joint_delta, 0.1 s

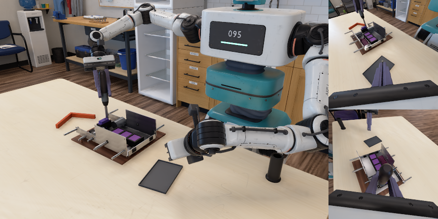R joints 47 103 -64 97 139 -60 -82, 387 -443 172, 32 56 -76, 87 -49 0, 30. L joints 48 19 -45 75 91 -90 105, 453 -8 97, -31 -68 -67, -91 42 0, 2. Torso joints 349. Base. Camera 990 442 577, -67 -61 -42, -67 74 -1

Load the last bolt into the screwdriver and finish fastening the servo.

R499497497499499501499470 L501499500499500500500499 B500500500
